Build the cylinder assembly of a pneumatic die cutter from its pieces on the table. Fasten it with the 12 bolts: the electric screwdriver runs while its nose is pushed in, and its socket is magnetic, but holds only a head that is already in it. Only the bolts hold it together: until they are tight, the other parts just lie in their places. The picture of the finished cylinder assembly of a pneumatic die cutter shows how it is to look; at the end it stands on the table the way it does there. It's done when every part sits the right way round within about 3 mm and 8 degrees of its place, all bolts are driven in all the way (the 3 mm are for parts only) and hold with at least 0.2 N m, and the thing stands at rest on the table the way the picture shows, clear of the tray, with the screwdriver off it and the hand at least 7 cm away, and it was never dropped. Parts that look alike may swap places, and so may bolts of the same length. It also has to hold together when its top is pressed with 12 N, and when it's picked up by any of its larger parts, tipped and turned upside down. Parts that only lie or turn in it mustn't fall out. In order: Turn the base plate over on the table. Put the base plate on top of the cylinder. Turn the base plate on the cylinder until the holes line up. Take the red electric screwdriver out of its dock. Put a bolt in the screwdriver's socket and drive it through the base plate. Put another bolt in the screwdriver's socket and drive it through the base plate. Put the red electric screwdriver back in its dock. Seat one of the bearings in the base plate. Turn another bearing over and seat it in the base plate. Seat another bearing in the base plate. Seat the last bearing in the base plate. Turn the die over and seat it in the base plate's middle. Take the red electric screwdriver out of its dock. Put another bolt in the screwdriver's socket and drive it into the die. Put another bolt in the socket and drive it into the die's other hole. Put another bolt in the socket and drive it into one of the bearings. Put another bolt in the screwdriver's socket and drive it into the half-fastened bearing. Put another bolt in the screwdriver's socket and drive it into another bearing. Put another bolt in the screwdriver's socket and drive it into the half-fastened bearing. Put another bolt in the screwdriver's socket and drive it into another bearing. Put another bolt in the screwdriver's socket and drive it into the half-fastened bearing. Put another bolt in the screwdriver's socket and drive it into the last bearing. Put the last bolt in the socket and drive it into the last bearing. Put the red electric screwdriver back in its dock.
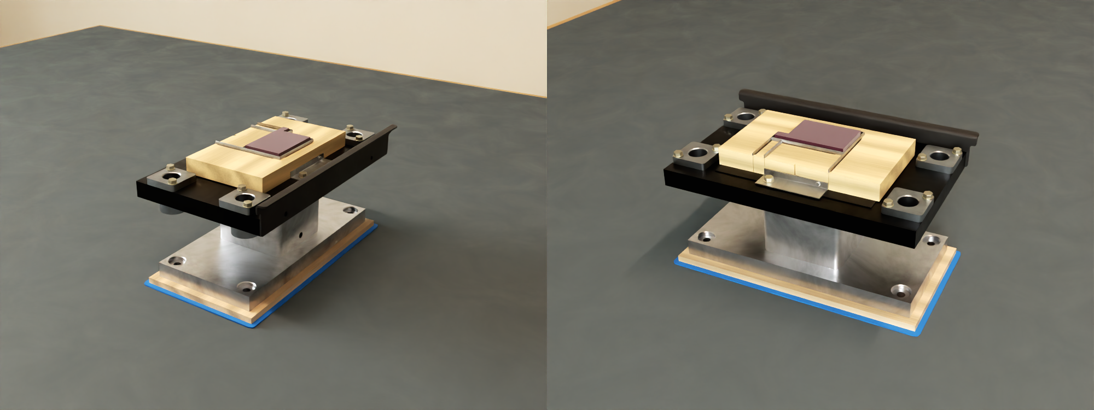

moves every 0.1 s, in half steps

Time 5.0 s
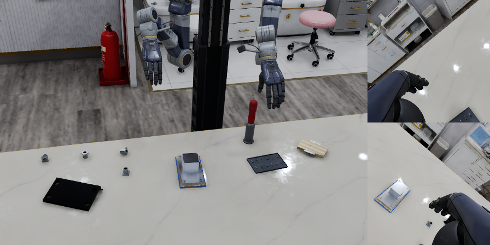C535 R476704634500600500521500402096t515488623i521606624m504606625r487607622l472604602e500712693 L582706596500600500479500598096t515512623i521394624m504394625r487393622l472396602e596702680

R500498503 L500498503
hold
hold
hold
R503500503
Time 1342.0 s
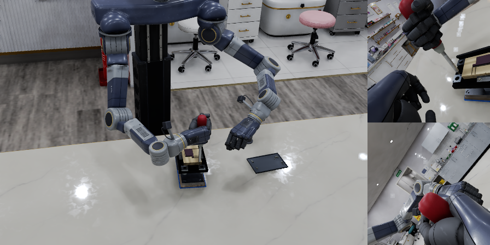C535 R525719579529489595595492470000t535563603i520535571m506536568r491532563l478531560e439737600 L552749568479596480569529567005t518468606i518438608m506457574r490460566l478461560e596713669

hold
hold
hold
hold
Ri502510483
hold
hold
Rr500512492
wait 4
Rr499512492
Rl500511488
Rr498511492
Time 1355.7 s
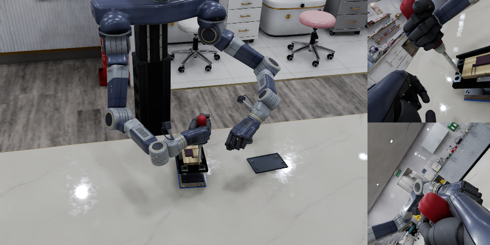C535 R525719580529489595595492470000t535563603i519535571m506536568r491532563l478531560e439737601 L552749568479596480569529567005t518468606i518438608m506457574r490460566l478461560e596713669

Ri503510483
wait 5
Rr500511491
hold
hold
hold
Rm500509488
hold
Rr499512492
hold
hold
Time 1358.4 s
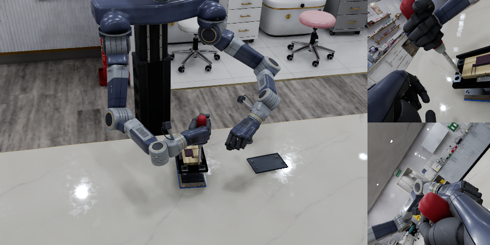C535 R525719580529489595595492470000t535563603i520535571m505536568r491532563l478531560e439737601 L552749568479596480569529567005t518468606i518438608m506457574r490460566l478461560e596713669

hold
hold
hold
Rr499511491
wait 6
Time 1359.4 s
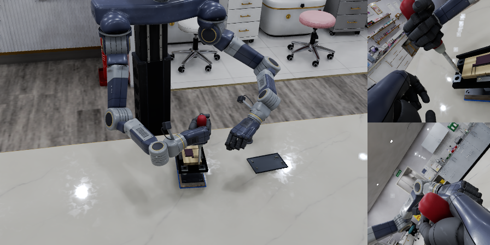C535 R525719580529489595595492470000t535563603i520535571m505536568r491532563l478531560e439737601 L552749568479596480569529567005t518468606i518438608m506457574r490460566l478461560e596713669

hold
hold
Rr500512492
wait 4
Rr498511492
Rl500511488
hold
hold
hold
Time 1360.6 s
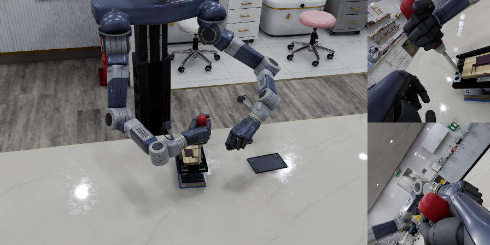C535 R525719580529489595595492470000t535563603i520535571m505536568r491532563l478531560e439737601 L552749568479596480569529567005t518468606i518438608m506457574r490460566l478461560e596713669

Ri501510483
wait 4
Ri503510484
hold
R499500501m499509488
hold
R499502501
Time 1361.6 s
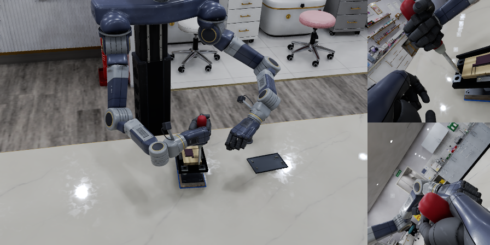C535 R525720580529489595595492470000t535563603i520535571m505536568r491532563l478531560e439737601 L552749568479596480569529567005t518468606i518438608m506457574r490460566l478461560e596713669

R497504503m500509488
R499504504
Rl500510488
R500502503
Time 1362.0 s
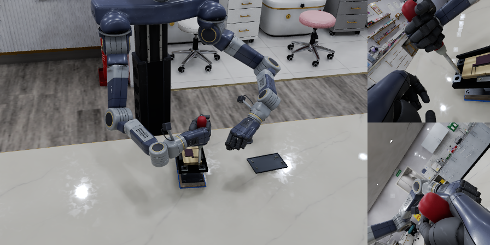C535 R525720580529489595595492471000t535563603i520535571m505536568r491532563l478531560e440737601 L552749568479596480569529567005t518468606i518438608m506457574r490460566l478461560e596713669

R501500501
hold
R499496504m501509488
R496498507
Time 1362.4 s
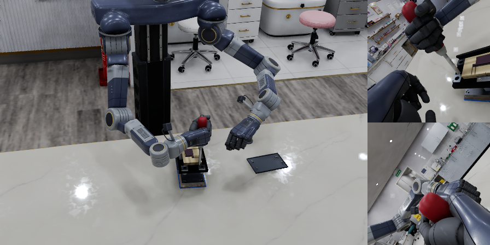C535 R525721580529489595595492470000t535563603i520536571m505536568r491532563l478531560e440737601 L552749568479596480569529567005t518468606i518438608m506457574r490460566l478461560e596713669

R494500506499500499500r499511491
R494498503
R494498500l499510488
R496498499
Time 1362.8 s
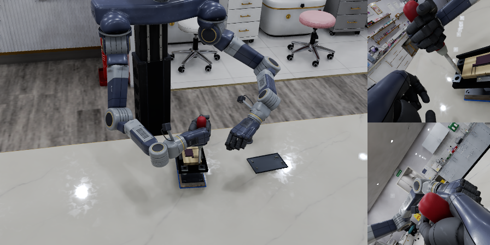C535 R524721580528489595595491471000t535563603i520535571m506536568r491532563l478531560e439737601 L552749568479596480569529567005t518468606i518438608m506457574r490460566l478461560e596713669

R497498497
R500498497
R501496501
R501496504r499512492
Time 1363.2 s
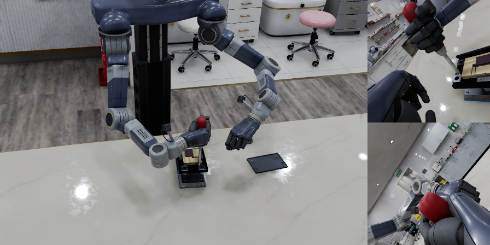C535 R525721579528489595595491471000t535563603i520535571m506536568r491532563l478531560e440737601 L552749568479596480569529567005t518468606i518438608m506457574r490460566l478461560e596713669

R501498504
R500498506m500509488
Rl500511488
R494498503
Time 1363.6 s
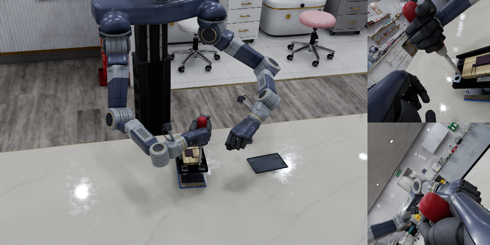C535 R525721580529489595595491470000t535563603i520535571m506536568r491532563l478531560e440737601 L552749568479596480569529567005t518468606i518438608m506457574r490460566l478461560e596713669

hold
hold
R496498501
hold
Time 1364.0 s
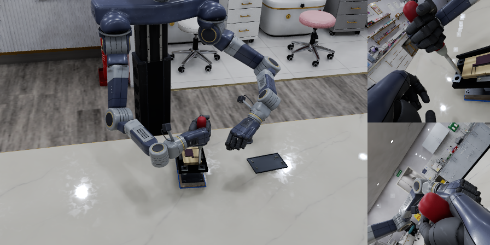C535 R524721580528489595595491471000t535563603i520535571m506536568r491532563l478531560e440737601 L552749568479596480569529567005t518468606i518438608m506457574r490460566l478461560e596713669

R499500501
hold
hold
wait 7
Ri501510483
